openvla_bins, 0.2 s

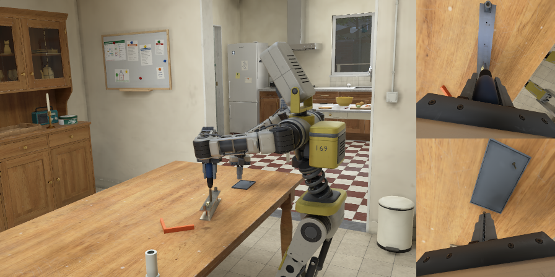R 176 217 2241, -2 99 15, 99 -1 14, 2. L 9 179 1893, 4 98 21, 94 4 -34, 36. Base. Camera 1481, -4 -98 -19

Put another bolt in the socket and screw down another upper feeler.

114 105 105 117 81 138 0 128 128 128 128 128 128 61 128 128 128
